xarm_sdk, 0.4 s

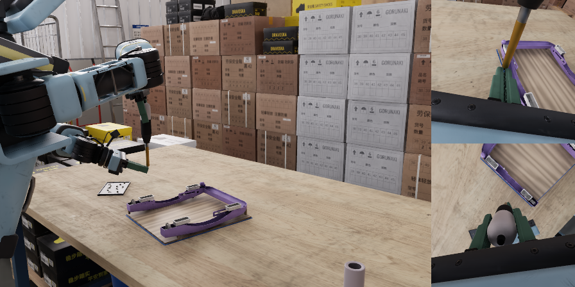R 540 67 301, 15 -15 -98, -70 -71 0, 35. L 526 76 124, 80 -46 -39, -50 -87 0, 2. Base. Camera -234 -1089 514, 67 71 -22, 72 -69 -2
right.set_servo_cartesian([539.8, 67.3, 301.0, -180.0, -12.0, -44.5])
right.set_gripper_position(273)
left.set_servo_cartesian([526.1, 76.4, 124.3, 179.5, -66.8, -29.5])
left.set_gripper_position(13)
base.move(0.0, 0.0, 0.0)

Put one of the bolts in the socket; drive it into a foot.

right.set_servo_cartesian([539.5, 67.3, 301.5, -180.0, -12.0, -44.5])
right.set_gripper_position(0)
left.set_servo_cartesian([526.1, 76.4, 124.3, 179.7, -67.0, -29.7])
left.set_gripper_position(59)
base.move(-0.1, 0.0, 0.0)
